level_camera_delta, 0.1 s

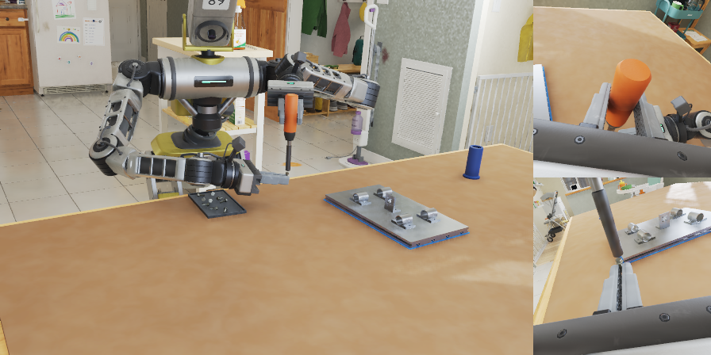R 61 460 1279, 95 15 27, 27 1 -96, 3. L 70 307 1274, 0 41 -91, -100 1 0, 30. Base. Camera 1285, 2 34 94, 100 -4 0

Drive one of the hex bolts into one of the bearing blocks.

R500496499499500499497 L500499500500500500490 B500500500
